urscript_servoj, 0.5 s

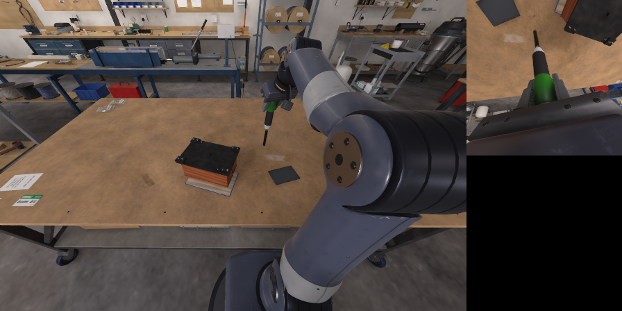R joints 2 15 67 9 69 -19, 570 14 403, 47 13 -87, -27 96 0, 35. Torso joints 430. Base. Head 0 45. Camera 22 153 698, 70 0 -71, 0 -100 0
servoj([0.0386, 0.2667, 1.1739, 0.1591, 1.2090, -0.3323])
rq_move(174)
set_torso([0.430])
set_base([0.000, 0.000, 0.0000])
set_head([-0.0006, 0.7924])

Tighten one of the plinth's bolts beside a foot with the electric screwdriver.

servoj([-0.1827, 0.1919, 1.2269, 0.1978, 1.2446, -0.4049])
rq_move(254)
